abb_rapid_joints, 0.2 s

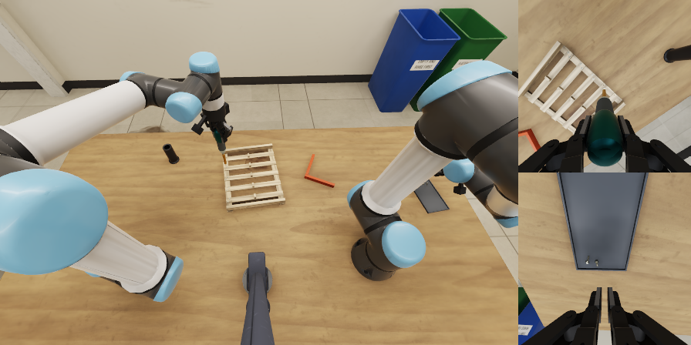R joints -76 0 138 139 68 -86, 367 -721 78, 36 7 -93, -18 98 1, 8. L joints 20 2 106 108 90 -19, 470 126 230, 0 0 -100, 64 77 0, 37. Camera -91 -2 850, 53 -2 -85, -3 -100 0
T_ROB_R: MoveAbsJ [-75.7,-0.2,137.7,139.0,68.4,-85.9], vmax, fine, tool0;
T_ROB_R: g_MoveTo 7.9;
T_ROB_L: MoveAbsJ [20.5,1.6,105.9,107.8,90.5,-19.2], vmax, fine, tool0;
T_ROB_L: g_MoveTo 36.5;

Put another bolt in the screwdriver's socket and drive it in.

T_ROB_R: MoveAbsJ [-77.6,3.5,137.9,142.0,66.4,-89.5], vmax, fine, tool0;
T_ROB_R: g_MoveTo 8.9;
T_ROB_L: MoveAbsJ [20.5,1.6,105.7,107.5,90.6,-19.2], vmax, fine, tool0;
T_ROB_L: g_MoveTo 27.3;
